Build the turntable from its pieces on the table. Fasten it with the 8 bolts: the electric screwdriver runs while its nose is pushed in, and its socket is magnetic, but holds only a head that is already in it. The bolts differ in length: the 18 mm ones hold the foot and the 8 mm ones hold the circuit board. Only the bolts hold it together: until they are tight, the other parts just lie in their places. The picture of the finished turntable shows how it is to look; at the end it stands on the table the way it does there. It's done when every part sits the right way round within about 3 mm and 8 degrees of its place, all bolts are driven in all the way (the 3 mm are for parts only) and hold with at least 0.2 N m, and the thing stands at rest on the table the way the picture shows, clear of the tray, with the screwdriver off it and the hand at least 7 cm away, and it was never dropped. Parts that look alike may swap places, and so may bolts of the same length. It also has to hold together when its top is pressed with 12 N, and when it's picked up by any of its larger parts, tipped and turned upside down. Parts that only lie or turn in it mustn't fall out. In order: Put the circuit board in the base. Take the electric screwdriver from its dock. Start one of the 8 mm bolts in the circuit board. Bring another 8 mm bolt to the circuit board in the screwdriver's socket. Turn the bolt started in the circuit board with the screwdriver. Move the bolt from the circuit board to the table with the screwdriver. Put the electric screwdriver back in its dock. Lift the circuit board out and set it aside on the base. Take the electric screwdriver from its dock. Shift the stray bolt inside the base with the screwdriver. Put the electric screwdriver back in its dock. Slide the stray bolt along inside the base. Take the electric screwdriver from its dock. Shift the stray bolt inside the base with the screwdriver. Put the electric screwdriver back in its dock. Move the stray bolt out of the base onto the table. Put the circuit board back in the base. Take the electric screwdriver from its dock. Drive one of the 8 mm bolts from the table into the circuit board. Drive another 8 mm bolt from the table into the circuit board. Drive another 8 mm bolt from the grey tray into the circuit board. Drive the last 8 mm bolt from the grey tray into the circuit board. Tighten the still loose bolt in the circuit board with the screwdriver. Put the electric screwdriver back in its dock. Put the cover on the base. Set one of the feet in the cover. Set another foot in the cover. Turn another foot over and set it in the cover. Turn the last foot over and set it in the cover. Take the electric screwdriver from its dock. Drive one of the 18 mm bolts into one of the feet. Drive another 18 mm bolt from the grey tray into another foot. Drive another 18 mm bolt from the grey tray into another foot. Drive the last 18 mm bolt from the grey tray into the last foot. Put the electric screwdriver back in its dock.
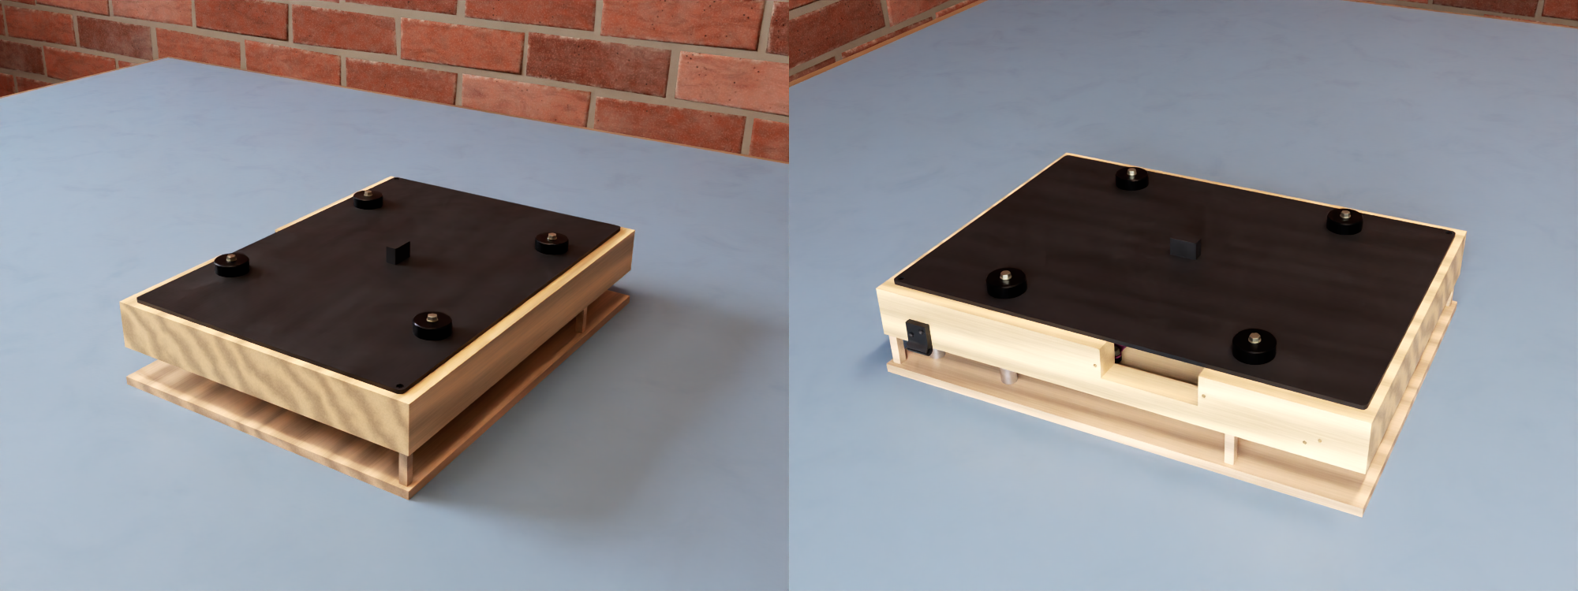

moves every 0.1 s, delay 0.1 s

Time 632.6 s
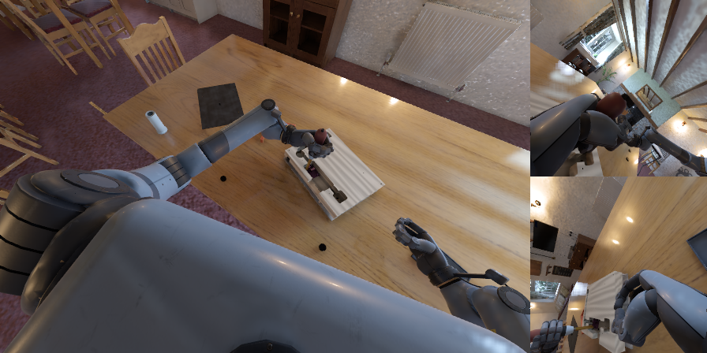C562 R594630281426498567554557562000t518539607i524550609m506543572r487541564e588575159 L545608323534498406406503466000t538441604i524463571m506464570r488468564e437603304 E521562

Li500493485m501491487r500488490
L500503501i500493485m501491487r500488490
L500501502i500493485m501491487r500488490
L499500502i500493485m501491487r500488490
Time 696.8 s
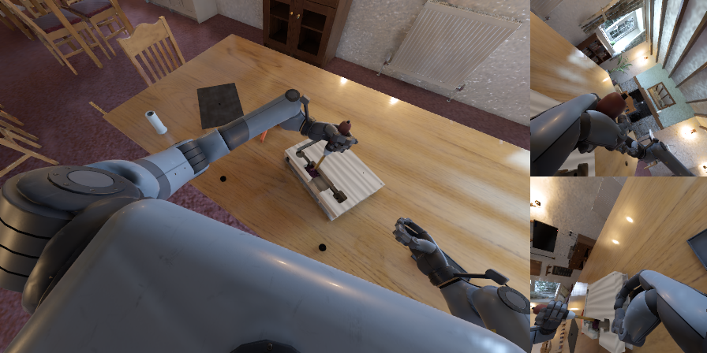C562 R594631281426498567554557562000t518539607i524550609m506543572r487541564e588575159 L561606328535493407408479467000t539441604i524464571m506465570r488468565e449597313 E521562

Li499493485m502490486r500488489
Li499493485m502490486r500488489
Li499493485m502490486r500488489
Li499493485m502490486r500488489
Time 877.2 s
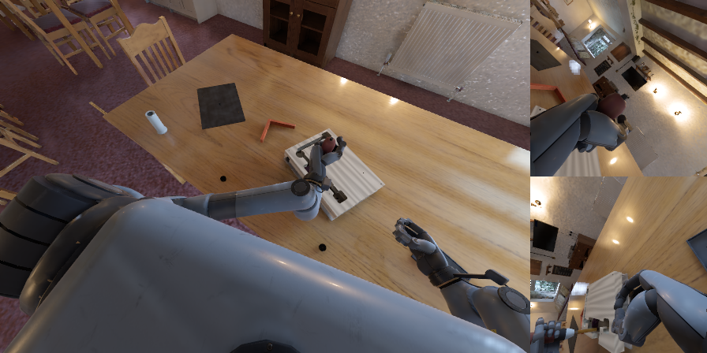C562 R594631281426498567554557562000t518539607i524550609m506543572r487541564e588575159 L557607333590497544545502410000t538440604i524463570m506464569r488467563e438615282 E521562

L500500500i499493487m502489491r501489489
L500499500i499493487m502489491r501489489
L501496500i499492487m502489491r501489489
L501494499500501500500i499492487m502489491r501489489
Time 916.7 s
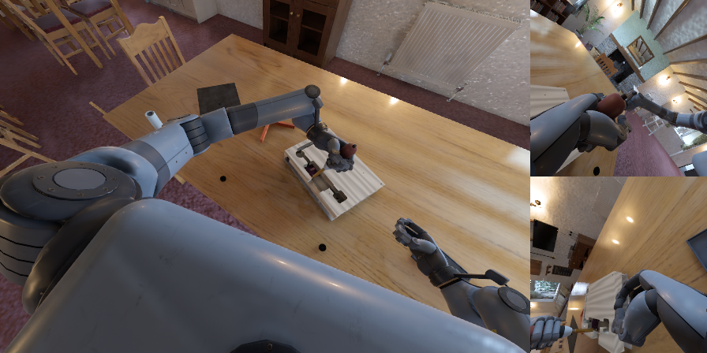C562 R594631281426498567554557562000t518539607i524550609m506543572r487541564e588575159 L551605308488506401402481511000t538441604i524463570m506464569r488467563e452585322 E521562

Li498493487m502489491r502489489
Li498493487m502489491r502489489
Li498493487m502489492r502489489
L500501500i498493487m502488492r502489489
L500503500i498493487m502489492r502489489
L500504501i498493487m502489491r502489489
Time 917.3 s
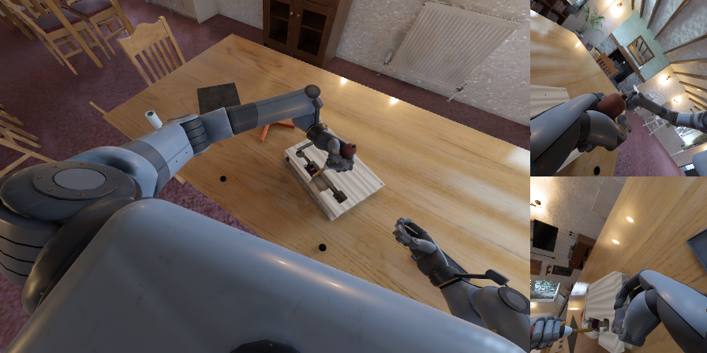C562 R594631281426498567554557562000t518539607i524550609m506543572r487541564e588575159 L551605308488506401402481510000t538441604i524463570m506464569r488467563e452585322 E521562

L499504501i498493487m502489491r502489489
L499504501i498493487m502489491r502489489
L499504500i498493487m502489492r502489489
L499503499i498493487m502489492r502489489
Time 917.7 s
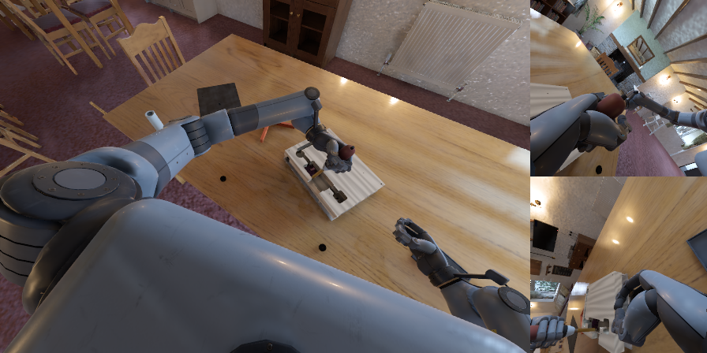C562 R594631281426498567554557562000t518539607i524550609m506543572r487541564e588575159 L551607309488506401402481510000t538441604i524463570m506464569r488467563e453586322 E521562

L500503499i498493487m502489492r502489489
L500502500i498493487m502489491r502489489
L499501500i498493487m502489491r502489489
L498501501i498493487m502489491r502489489
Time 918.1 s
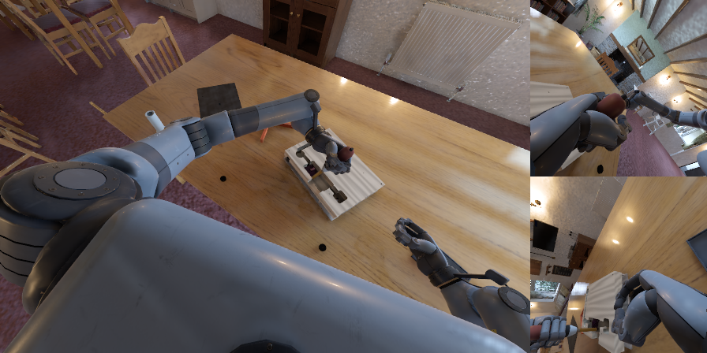C562 R594631281426498567554557562000t518539607i524550609m506543572r487541564e588575159 L551608309488506401402481510000t538441604i524463570m506464569r488467563e453586322 E521562

L497500501i498493487m502489492r502489489
L497500501i498492487m502488492r502489490
L497500501i498492487m502489492r502489489
L493499504498499497500i498493487m502489491r502489489
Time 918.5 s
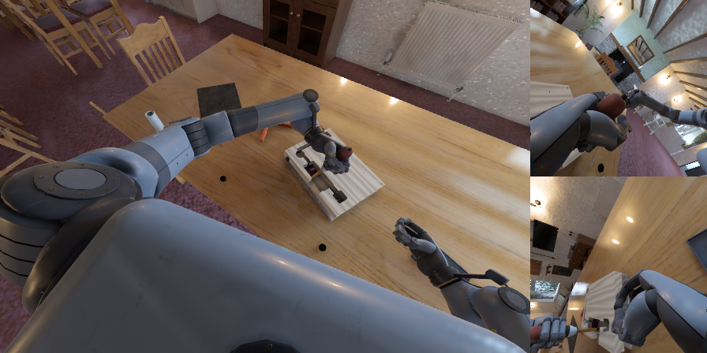C562 R594631281426498567554557562000t518539607i524550609m506543572r487541564e588575159 L550609309488506401402482511000t538441604i524463570m506464569r488467563e452587322 E521562

L488497507495499492500i498493487m502489491r502489489
L485497509494500491500i498493487m502489491r502489489e495505496
L486498509494500491500i498493487m502489491r502489489
L488499508495500492500i498492487m502489491r502489489
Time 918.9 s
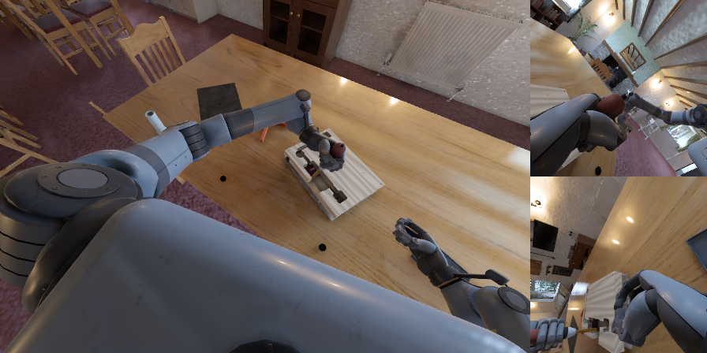C562 R594631281426498567554557562000t518539607i524550609m506543572r487541564e588575159 L545607312489501401401494511000t538441604i524463570m506464569r488467563e450589319 E521562

L490500506496500493500i498493487m502489491r502489489
L494500504497500496500i498493487m502489492r502489489
Li498493487m502489492r502489489
L500500500500500500500i498493487m502489492r502489489
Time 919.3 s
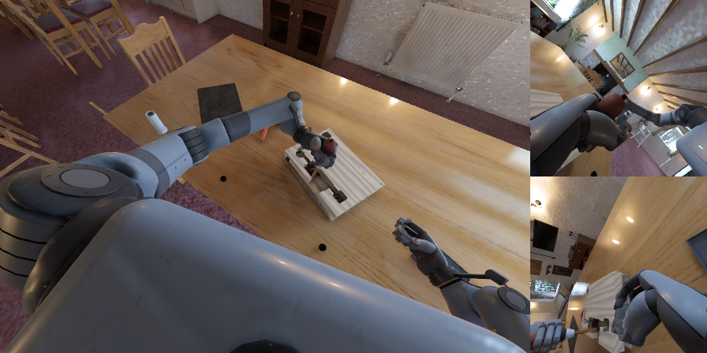C562 R594631281426498567554557562000t518539607i524550609m506543572r487541564e588575159 L541607314489497401401504511000t538441604i524463570m506464569r488467563e450591318 E521562

Li498493487m502489491r502489489
Li498493487m502489491r502489489
Li498493487m502489491r502489489
Li498493487m502489491r502489489
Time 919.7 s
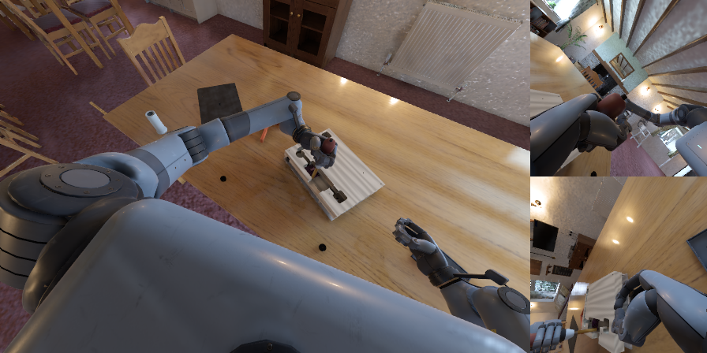C562 R594631281426498567554557562000t518539607i524550609m506543572r487541564e588575159 L541607314489497401401504511000t538441604i524463570m506464569r488467563e450591318 E521562

Li498493487m502489491r502489489
Li498493487m502489492r502489489
Li498493487m502489492r502489489
L501500500500497500500i498493487m502489492r502489489
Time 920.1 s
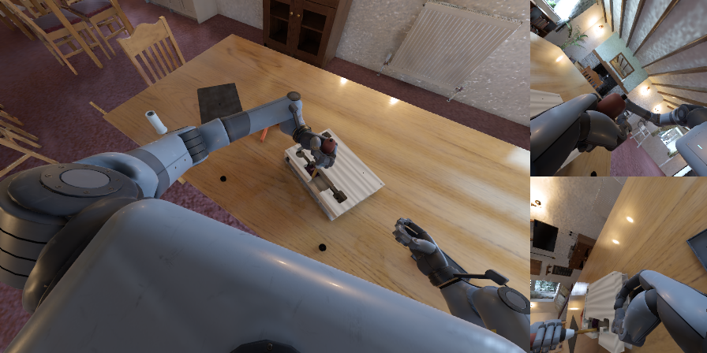C562 R594631281426498567554557562000t518539607i524550609m506543572r487541564e588575159 L541607314489497401401504511000t538441604i524463570m506464569r488467563e450591318 E521562

L504500500500490500500i498493487m502489491r502489489
L506500500500484500500i498493487m502489491r502489489
L506500500500481500500i498493487m502489491r502489489e472507491
L507500500500481499500i498493487m502489491r502489489
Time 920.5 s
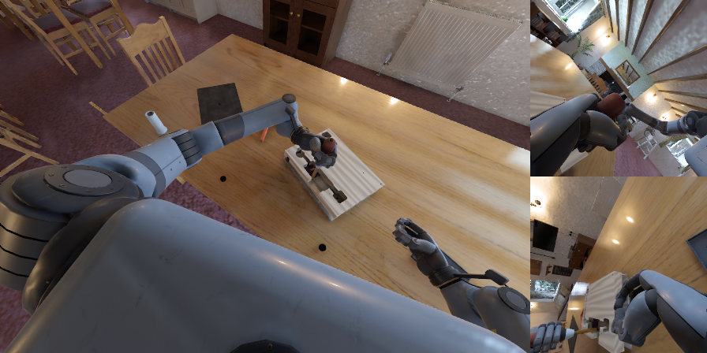C562 R594631281425498567554557562000t518539607i524550609m506543572r487541564e588575159 L544607314506496400400503494000t538441604i524463570m506464569r488467563e441593315 E521562

L507500501500481499500i498492487m502489491r502489489
L506500502500481500500i498493487m502489492r502489489
L506500502500481500500i498493487m502489492r502489489
L506500503501481500500i498493487m502489492r502489489e479503488
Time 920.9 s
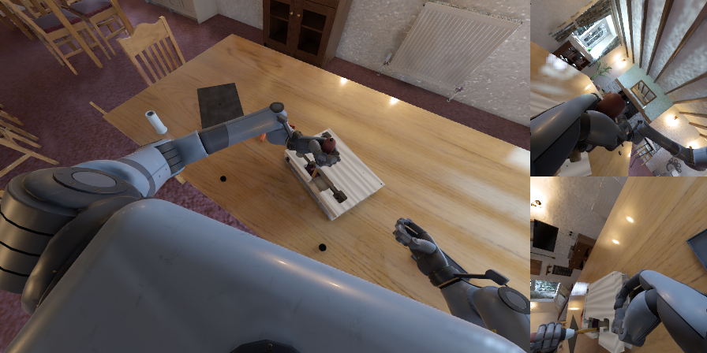C562 R594631281426498567554557562000t518539607i524550609m506543572r487541564e588575159 L547607314530496405405504469000t538441604i524463570m506464569r488467563e433596311 E521562

L506500503501481500500i498493487m502489491r502489489
L506500503501481500500i498493487m502489491r502489489
L506499504501481500500i498493487m502489491r502489489
L506499504501481500500i498493487m502489491r502489489e486501490
